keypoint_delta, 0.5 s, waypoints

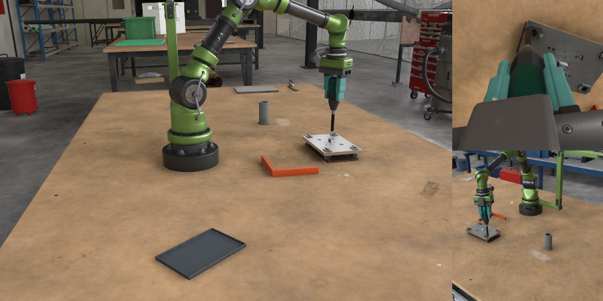R 346 275 1370, 1 100 3, 62 2 -78, 34. Camera 1199, -1 32 95, 100 2 0

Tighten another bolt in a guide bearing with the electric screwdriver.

R498509500523501474480500528
